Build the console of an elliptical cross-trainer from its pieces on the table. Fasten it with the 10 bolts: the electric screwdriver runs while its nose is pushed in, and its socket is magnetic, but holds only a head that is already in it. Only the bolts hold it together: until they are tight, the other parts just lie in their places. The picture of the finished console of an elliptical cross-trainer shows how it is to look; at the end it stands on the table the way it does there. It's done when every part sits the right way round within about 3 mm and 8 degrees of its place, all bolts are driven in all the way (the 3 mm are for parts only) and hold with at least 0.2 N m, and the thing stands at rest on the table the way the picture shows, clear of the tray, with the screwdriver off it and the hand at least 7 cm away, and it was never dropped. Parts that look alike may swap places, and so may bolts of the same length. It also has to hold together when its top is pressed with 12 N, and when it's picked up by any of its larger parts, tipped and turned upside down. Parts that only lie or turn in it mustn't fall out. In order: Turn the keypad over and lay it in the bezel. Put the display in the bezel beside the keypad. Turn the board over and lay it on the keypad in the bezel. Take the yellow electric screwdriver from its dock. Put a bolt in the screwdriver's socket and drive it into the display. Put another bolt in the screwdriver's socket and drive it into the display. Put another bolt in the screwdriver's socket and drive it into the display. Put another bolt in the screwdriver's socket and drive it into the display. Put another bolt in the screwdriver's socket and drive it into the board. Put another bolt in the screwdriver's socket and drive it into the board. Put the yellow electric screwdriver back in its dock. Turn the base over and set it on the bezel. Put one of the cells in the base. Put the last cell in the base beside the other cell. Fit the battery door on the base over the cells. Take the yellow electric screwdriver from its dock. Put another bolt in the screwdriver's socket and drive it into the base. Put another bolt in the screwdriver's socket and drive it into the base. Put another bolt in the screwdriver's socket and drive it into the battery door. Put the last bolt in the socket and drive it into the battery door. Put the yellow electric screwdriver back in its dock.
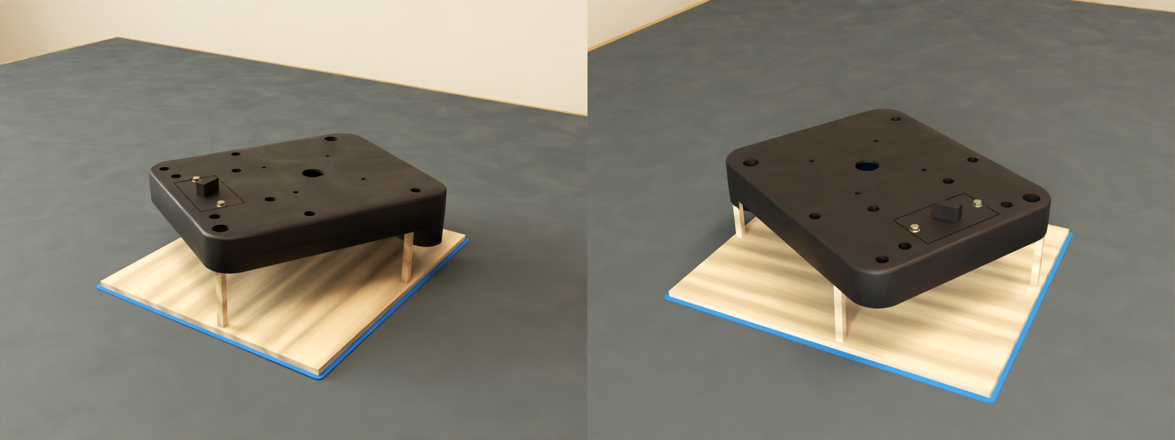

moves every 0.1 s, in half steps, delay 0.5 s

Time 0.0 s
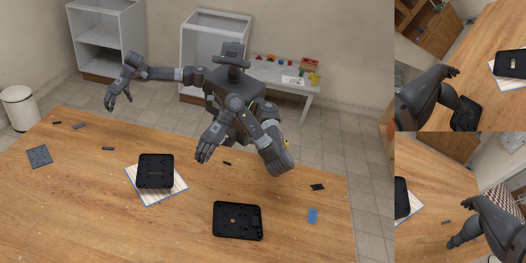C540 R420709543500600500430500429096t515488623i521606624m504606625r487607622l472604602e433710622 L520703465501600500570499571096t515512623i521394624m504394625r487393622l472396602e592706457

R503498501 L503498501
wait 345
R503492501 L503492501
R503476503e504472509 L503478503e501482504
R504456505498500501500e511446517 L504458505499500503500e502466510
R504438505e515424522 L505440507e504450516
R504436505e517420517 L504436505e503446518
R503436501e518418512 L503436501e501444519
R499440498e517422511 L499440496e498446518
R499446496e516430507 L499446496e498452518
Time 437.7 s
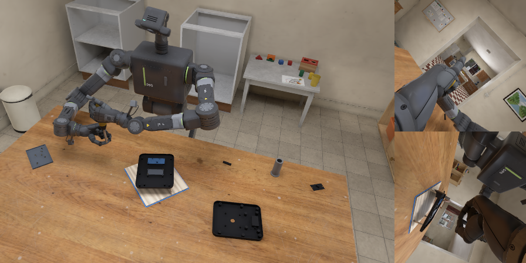C540 R408740508576520439563500578000t517539607i519551608m506545563r490543556l478542551e349738592 L398688520441488580578517560000t566405579i521458578m505461576r489461575l471454574e520685499

Rt500494501i499508500m500499505r500497503l500499504
Rt500497500i499506500m500500506r500498506l500499503
Rm500500506r500500504l501498505
Rm500500506r500500503l501500503
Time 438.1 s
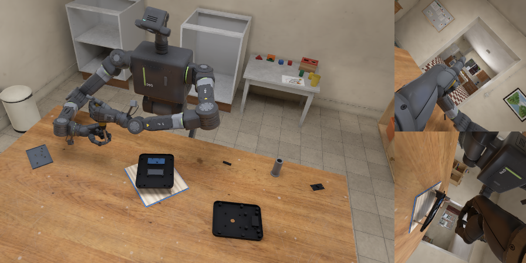C540 R408740508576520439563500578000t517538607i519553608m506545563r490543556l478542551e349738592 L398688520441489580578517560000t566405579i521458578m505461576r489461575l471454574e520685499

Rm500499504r500500502l500500503
Rm500500502r500500502l500500502
R501502502m500500502r500500502 L504494503
R497512506r500500502 L504482503
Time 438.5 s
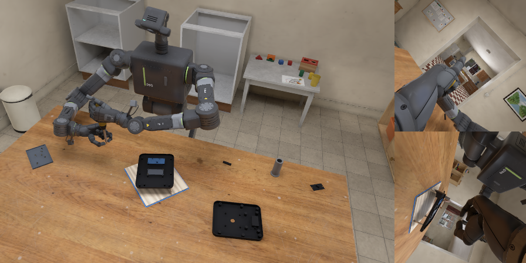C540 R408740508576520439563500578004t517533607i518561608m506544569r490541561l478540555e349738592 L398688520441489580578517560000t566405579i521458578m505461576r489461575l471454574e520685499

R488518511501502502500r500500502l500500501 L512476498
R478512519507504505500 L535482488498496501500
R483504514518508513500r500499501e477476517 L559498479498490501500
R514502492532514521500l501499501 L581510472498486501500
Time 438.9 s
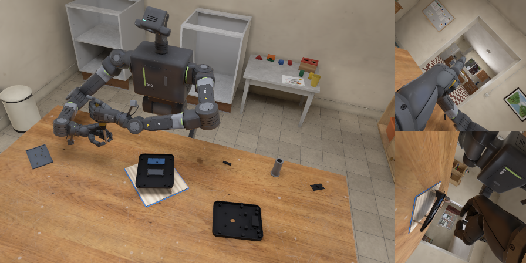C540 R408741508576520439563500578004t517533607i518561608m507543573r490541564l478540558e349738592 L398688520441489580578517560000t566405579i521458578m505461576r489461575l471454574e520685499

R544506467542520527500 L591518467498484501500
R559508454546522530500 L595524465498484501500
R559510450547522532500 L594524463497484499500
R558510451547522532500 L590524465497486499500
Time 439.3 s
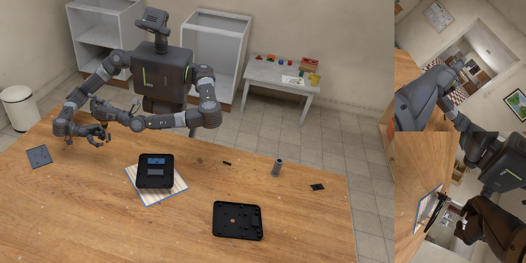C540 R404744510574526438565498576004t517533607i518561608m507543574r490541566l478540559e347736595 L403685518439489578576517562000t566405579i521458578m505461576r489461575l471454574e527684500

R555510450548522531500 L588524466498486501500e577498533
R557510449548524531500 L589524468498486501500
R557512446548522531500 L589522468498484501500
R559514445547522532500 L587522467498484501500
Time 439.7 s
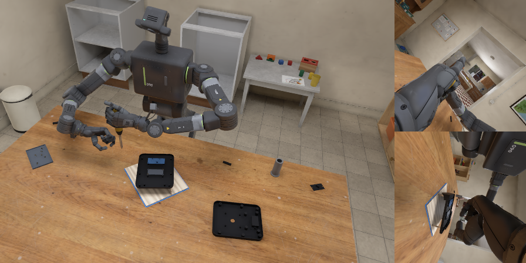C540 R413747503558556441575490565004t517533607i518561608m507543574r490540566l479539560e348732585 L421690511430488571569518570000t566405579i521458578m505461576r489461575l471454574e545688504

R559516445547522532500e572452398 L585524468498484501500
R557516446547522532500 L583522469497486499500
R554516448546522530500 L580520471497486499500
R554518453543520529500 L570524474499488498500
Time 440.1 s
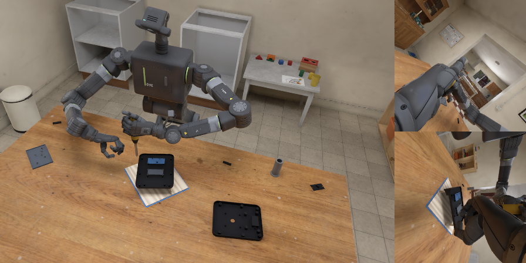C540 R423751493536583457586488550004t517533607i518561608m507543574r490540566l479539560e355726567 L437695504424488563561519577000t566405579i521458578m505461576r489461575l471454574e560688511

R545526462536518524500 L556526481500490500500
R529538478522512515500 L535532488500494500500
R510548493508506507500 L516536496
R498542501 L502530499
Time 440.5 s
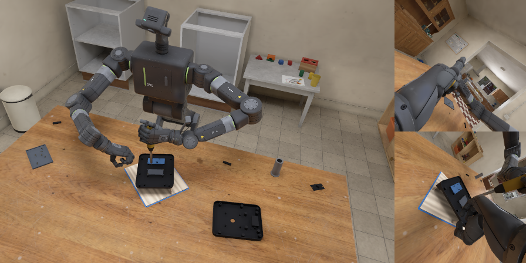C540 R433755483513598483594494534004t517533607i518561608m507543574r490540566l479539560e371717547 L454700497417488555552519583000t566405579i521458578m505461576r489461575l471454574e572689520

R495528503 L497520504e494502494
R497512504
L499500503
hold
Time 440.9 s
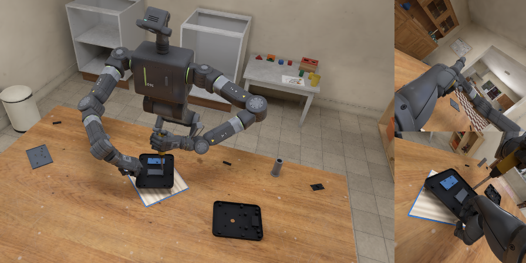C540 R439762478500600500597500525004t517533607i518561608m507543574r490540566l479539560e386713539 L462706493415488551548519586000t566405579i521458578m505461576r489461575l471454574e575691524

hold
hold
hold
hold
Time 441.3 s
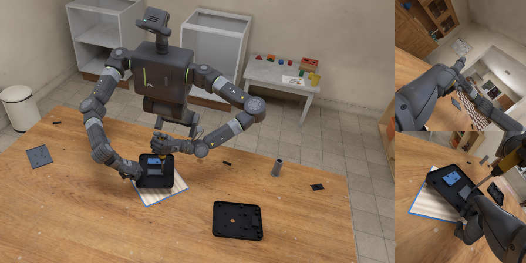C540 R439765478500600500597500525004t517533607i518560608m507543574r490540566l479539560e387715539 L462709493415488551548519585000t566405579i521458578m505461576r489461575l471454574e575691523

hold
hold
hold
hold
Ri500501501
hold
hold
hold
Ri499502501
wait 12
L500498504
Ri499502502 L501498506
L501500506
L501502506
L500504504
L500504504
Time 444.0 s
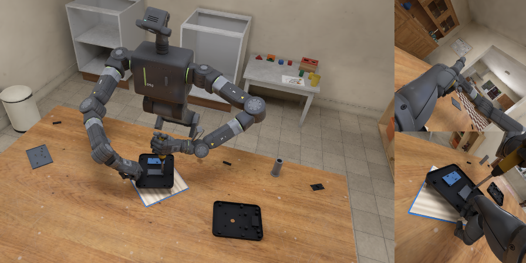C540 R439766478500600499597500525004t517533607i518561608m507543574r490540566l479539560e387715539 L462709493415488551548519585000t566405579i521458578m505461576r489461575l471454574e575691523

L497504504
L496504502
R499498503 L499496503
L499496503
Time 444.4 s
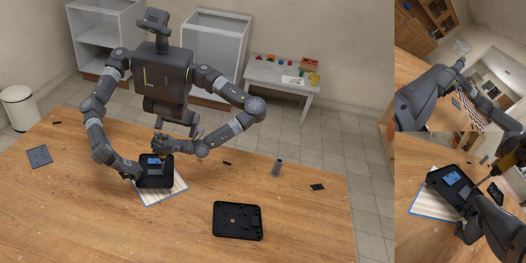C540 R439765478501600499597500525004t517533607i518561608m507543574r490540566l479539560e387715539 L463710494415488551548519585000t566405579i521458578m505461576r489461575l471454574e575692524

hold
Ri500501501
hold
hold
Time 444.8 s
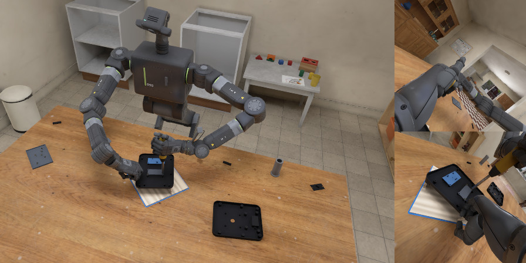C540 R439765478500600499597500525004t517533607i518561608m507543574r490540566l479539560e387715539 L463711494415488551548519585000t566405579i521458578m505461576r489461575l471454574e575692524

hold
Ri499501500
hold
L496498502
L493498504
L495498503
L498498501
L502498499
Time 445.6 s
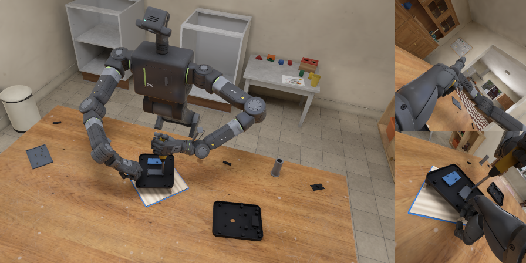C540 R439765478500600500597500525004t517533607i518561608m507543574r490540566l479539560e387715539 L463711494415488551548519585000t566405579i521458578m505461576r489461575l471454574e575692524

L502498499
L501498502
L498498505
L498500508
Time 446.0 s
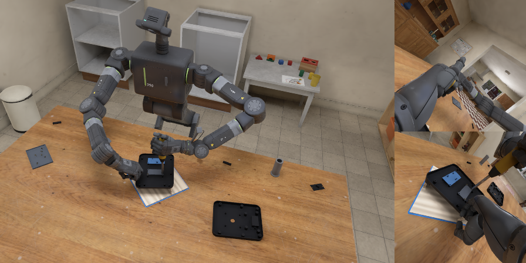C540 R439765478500600500597500525004t517533607i518561608m507543574r490540566l479539560e387715539 L462711494415488551548519585000t566405580i521458578m505461576r489461575l471454574e575692523

L495498507
L496498505
L498498501
hold
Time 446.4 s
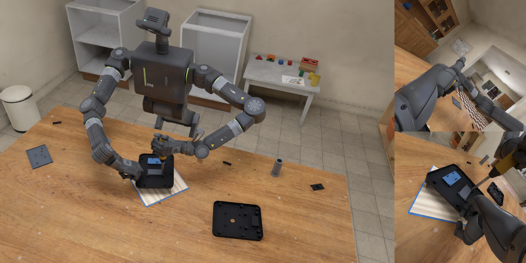C540 R439765478500600500597500525004t517533607i518561608m507543574r490540566l479539560e387715539 L463711494415488551548519585000t566405580i521458578m505461576r489461575l471454574e575692523

L502498499
L501498502
L497500504
hold
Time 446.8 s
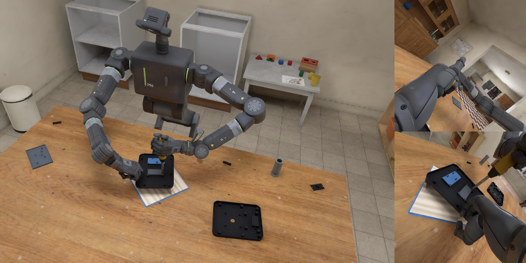C540 R439765478500600500597500525004t517533607i518561608m507543574r490540566l479539560e387715539 L462712494415488551548519585000t566405580i521458578m505461576r489461575l471454574e574692523

L494500506
hold
L499498503
Lr500500495
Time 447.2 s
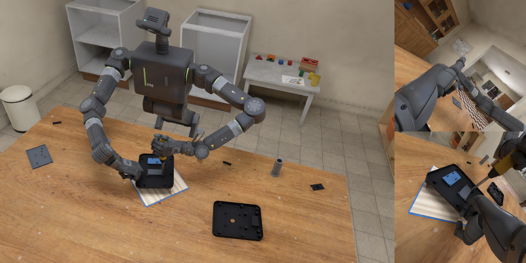C540 R439765478500600500597500525004t517533607i518561608m507543574r490540566l479539560e387715539 L463712494415488551548519585000t566405580i521458578m505461576r489461575l471454574e575692523

hold
hold
hold
Ri500501500
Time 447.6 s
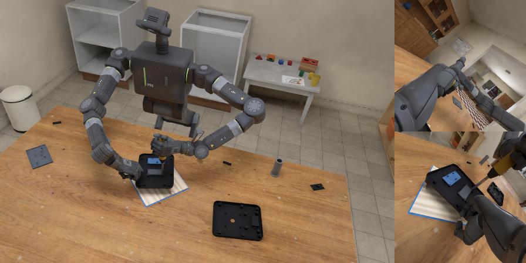C540 R439765478500600499597500525004t517533607i518561608m507543574r490540566l479539560e387715539 L462712494415488551548519585000t566405580i521458578m505461576r489461575l471454574e574693523

Le516566530
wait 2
L501496502500498500500l500501498
L498496501
hold
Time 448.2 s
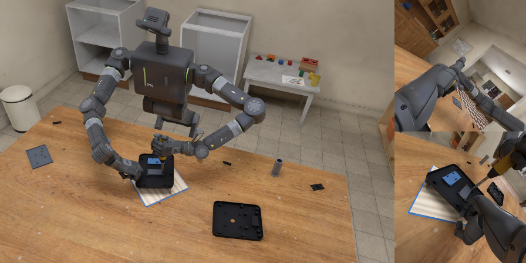C540 R439765478500600500597500525004t517533607i518561608m507543574r490540566l479539560e387715539 L462712494415488551548520585000t566405580i521458577m505461576r489461575l471454574e575695524

Lm500499494
hold
hold
hold
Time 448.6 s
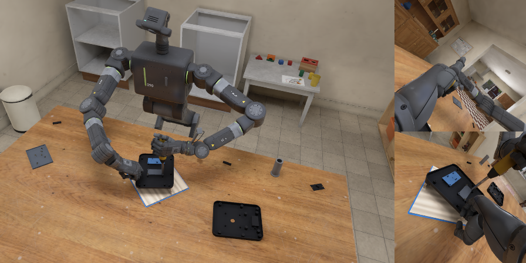C540 R439765478500600499597500525004t517533607i518561608m507543574r490540566l479539560e387715539 L462712494415488551548520585000t566405580i521459577m505461576r489461575l471455574e576701527

hold
Ri499500501
hold
hold
hold
hold
hold
Ri500499500
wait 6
Ri500501500
L497500504
L497504504
L499508503
L499510503
hold
hold
L500506500
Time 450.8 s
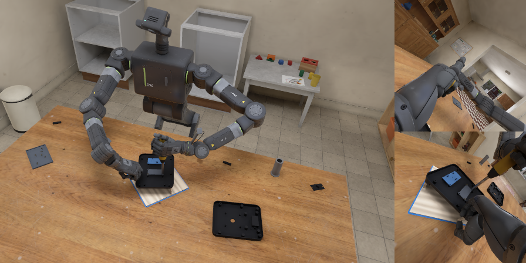C540 R439765478500600499597500525004t517533607i518561608m507543574r490540566l479539560e387715539 L462712494415488551548520585000t566405580i521459577m505462575r489462575l471455574e576701527

Ri499500500 L500508500
hold
hold
hold
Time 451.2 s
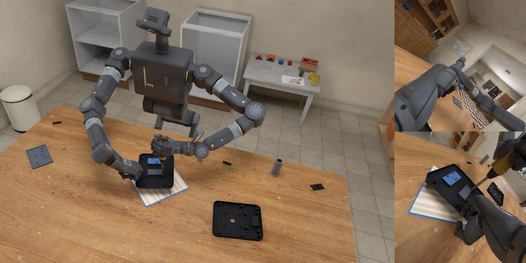C540 R439765479500600499597500525004t517533607i518561608m507543574r490540566l479539560e387715539 L462713494415489551548520585000t566405580i521459577m505462575r489462575l471455574e576701527

L498508501
hold
hold
hold
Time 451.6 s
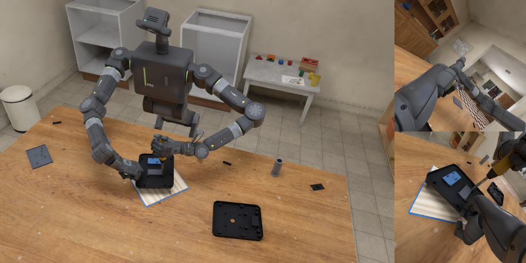C540 R439765479500600499597500525004t517533607i518561608m507543574r490540566l479539560e387715539 L462713494415489551548520585000t566405580i521459577m505462575r489462575l471455574e576701527

L501508502
hold
hold
hold
